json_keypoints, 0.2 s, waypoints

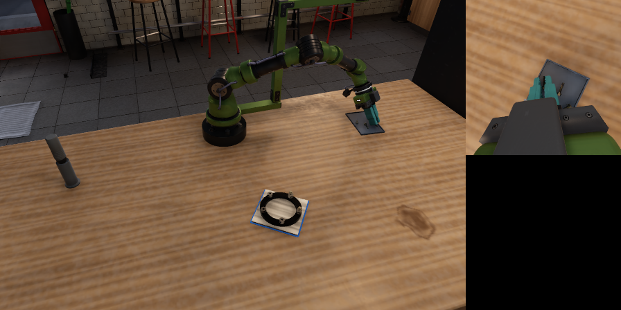R 120 574 21, 49 28 -83, 49 -87 0, 10. Camera 1023 -227 782, -74 19 -65, 26 96 -2
{"arm": {"points": [61.3, 541.2, 120.2, 112.2, 587.7, 20.8, 127.2, 561.2, 20.8]}}

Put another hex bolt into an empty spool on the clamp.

{"arm": {"points": [62.5, 541.2, 131.2, 114.2, 586.2, 31.9, 127.4, 563.0, 31.8]}}
